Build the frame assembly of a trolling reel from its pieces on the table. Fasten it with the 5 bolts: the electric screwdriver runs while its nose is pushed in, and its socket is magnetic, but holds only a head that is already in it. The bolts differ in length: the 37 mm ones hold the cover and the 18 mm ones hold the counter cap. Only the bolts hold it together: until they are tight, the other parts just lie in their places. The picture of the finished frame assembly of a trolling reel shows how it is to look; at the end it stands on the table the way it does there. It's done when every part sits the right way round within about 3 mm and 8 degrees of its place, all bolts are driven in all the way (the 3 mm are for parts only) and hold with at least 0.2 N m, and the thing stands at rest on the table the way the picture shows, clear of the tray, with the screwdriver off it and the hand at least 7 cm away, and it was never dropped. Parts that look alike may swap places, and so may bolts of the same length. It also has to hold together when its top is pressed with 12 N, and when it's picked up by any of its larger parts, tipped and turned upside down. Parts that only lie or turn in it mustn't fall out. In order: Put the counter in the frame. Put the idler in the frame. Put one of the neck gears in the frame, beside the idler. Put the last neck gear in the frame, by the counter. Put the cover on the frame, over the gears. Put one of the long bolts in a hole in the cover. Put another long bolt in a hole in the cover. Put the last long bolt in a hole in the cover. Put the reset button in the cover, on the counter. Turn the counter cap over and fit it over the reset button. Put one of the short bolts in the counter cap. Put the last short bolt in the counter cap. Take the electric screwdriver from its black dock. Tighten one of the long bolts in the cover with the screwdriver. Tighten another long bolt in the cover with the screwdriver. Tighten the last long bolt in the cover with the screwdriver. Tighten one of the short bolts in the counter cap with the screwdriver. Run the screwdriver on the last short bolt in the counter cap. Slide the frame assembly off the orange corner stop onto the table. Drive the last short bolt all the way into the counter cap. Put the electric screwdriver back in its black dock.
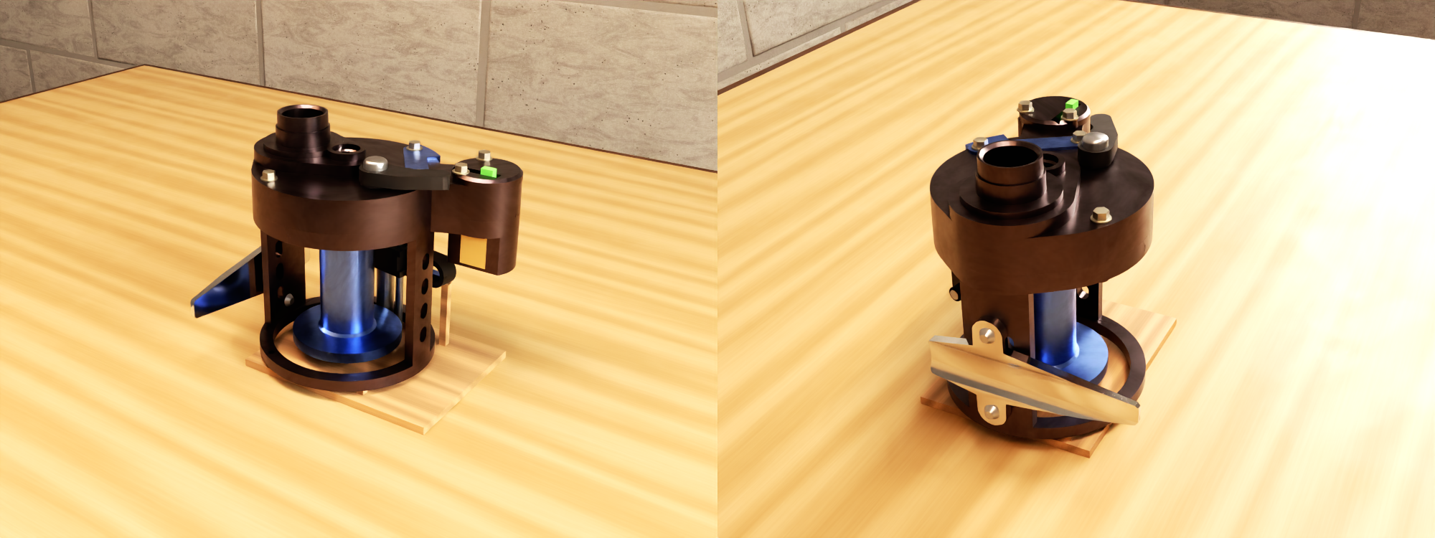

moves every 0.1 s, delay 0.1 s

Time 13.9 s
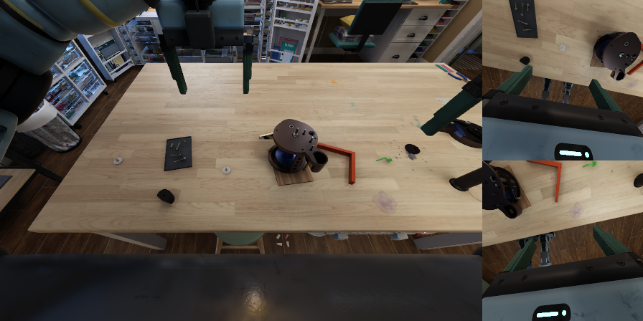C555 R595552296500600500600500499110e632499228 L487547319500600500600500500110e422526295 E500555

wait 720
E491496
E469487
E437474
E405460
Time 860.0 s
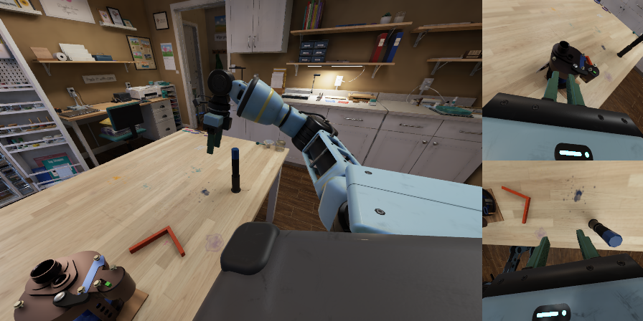C532 R478570378483598498530508595053e553549357 L407579249479558579595492531017e407550128 E437531

R526510534500516492500 L474495460485496496500
R526512533500516492500 L472494460485496495500
R523513530500514493500 L472494460485496495500
R518512525501511494503 L472494459485496496500e508489489
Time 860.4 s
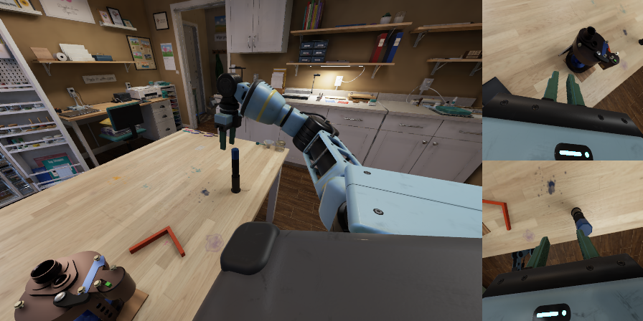C532 R489575393494600499552504585053e553550357 L395577231479575563592493538017e411545119 E437531

R514510518501509496500e500499500 L472494459485496496500
R508507511501506498500 L474493460486496496500
R503504505500502498497 L475494462486496497500
L477492469488496498500
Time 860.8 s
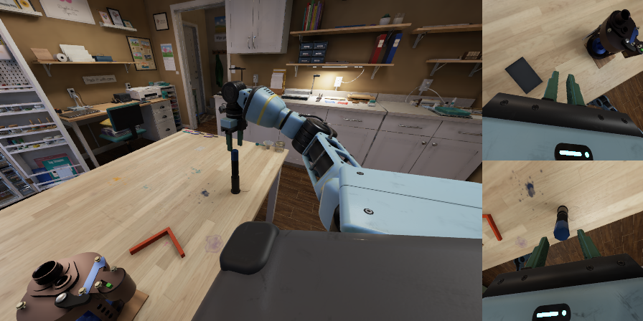C532 R494580400499600500562500579056e552551357 L383575213481587545590496544017e413543116 E437531

R500500500500500500497 L484497478491497498500
L490499487494498499500
L495500494
hold
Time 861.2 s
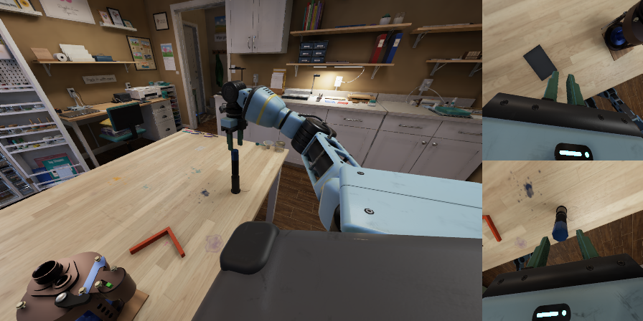C532 R494580400500600500562500579052e552551357 L377573205482592534588499547017e413542117 E437531

hold
R500499500500500500503
hold
R500500500500500500497
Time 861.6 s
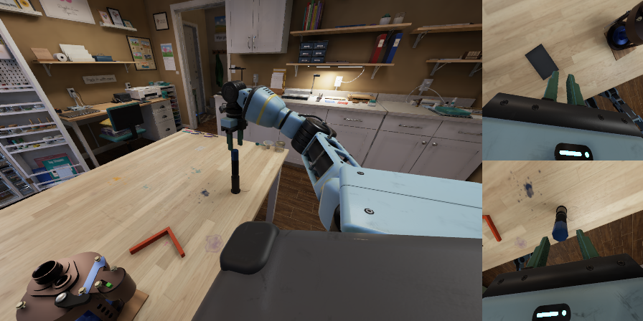C532 R494580400500600500562500579055e552551357 L377574205482592534588500548017e413542117 E437531

hold
hold
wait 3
R500500500500500500503
hold
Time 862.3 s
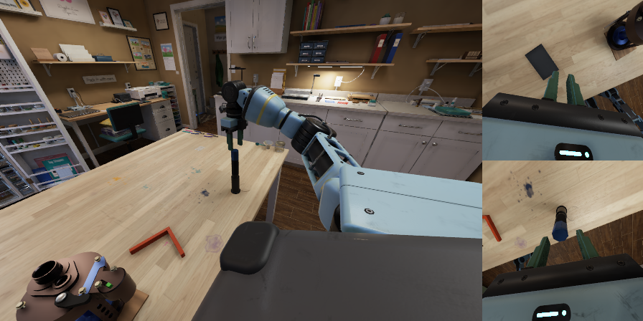C532 R494580400500600500562500579052e552551357 L377574205482592534588500548017e413542117 E437531

R500500500500500500497
hold
hold
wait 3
R500500500500500500503
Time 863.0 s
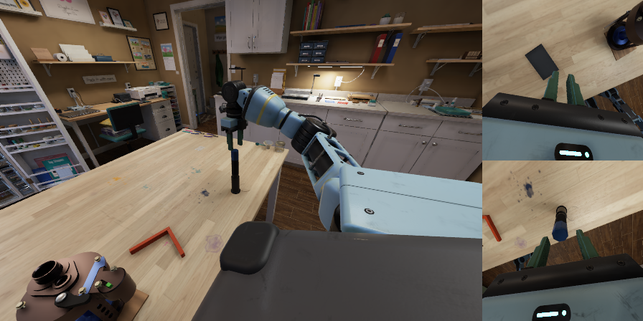C532 R494580400500600500562500579052e552551357 L377574205482592534588500548017e413542117 E437531

hold
R500500500500500500497
hold
hold
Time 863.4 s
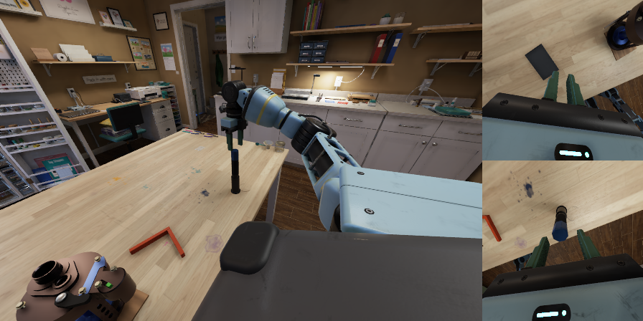C532 R494580400500600500562500579052e552551357 L377574205482592534588500548017e413542117 E437531

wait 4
R500500500500500500503
hold
R500500500500500500497
hold
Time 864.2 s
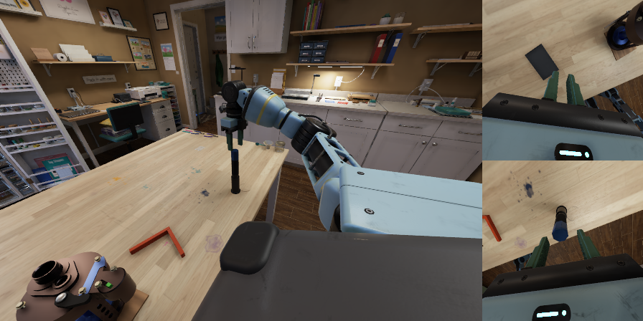C532 R494580400500600500562500579055e552551357 L377574205482592534588500548017e413542117 E437531

hold
hold
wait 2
R500500500500500500503
hold
